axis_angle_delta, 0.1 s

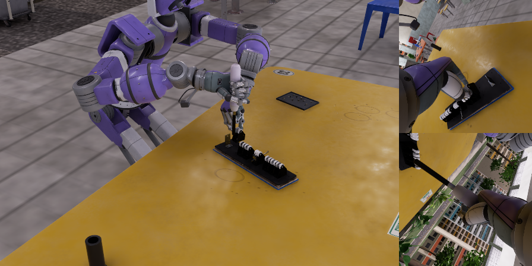R 655 -356 296, 91 -42 -6, 42 91 -6, 0, tips 35 65 102, 20 41 65, 6 40 64, -10 38 59. L 541 -205 102, 27 -2 -96, 36 93 9, 6, tips 16 -32 124, 16 -60 125, 6 -45 63, -10 -43 55. Base. Camera 1275 -1522 905, -49 73 -48, 84 54 -3

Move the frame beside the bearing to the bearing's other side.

right position: 0.0 0.0 0.1; rotation: 0.48 0.87 -0.05 0.3; thumb: 0.0 0.1 0.0; index: 0.1 0.7 -0.6; middle: 0.0 0.7 -0.5; ring: 0.0 0.3 -0.2
left position: -0.9 -2.2 3.3; rotation: -0.23 -0.96 0.17 3.0; gripper: 0.0; thumb: 0.1 -0.8 -0.2; index: 0.1 0.8 -0.3; middle: 0.0 0.0 0.0; ring: -0.1 0.1 0.0
base: 0.0 0.0 0.0
